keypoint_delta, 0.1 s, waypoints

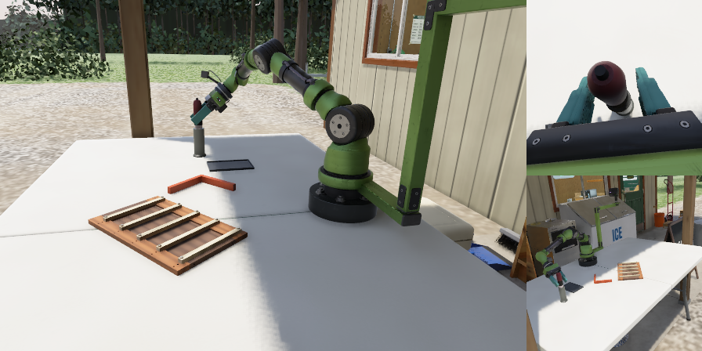R -237 245 1306, -72 67 -18, -22 2 98, 56. Camera 382, 1 33 94, 100 -2 0

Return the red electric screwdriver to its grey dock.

R499498499500503502500501502
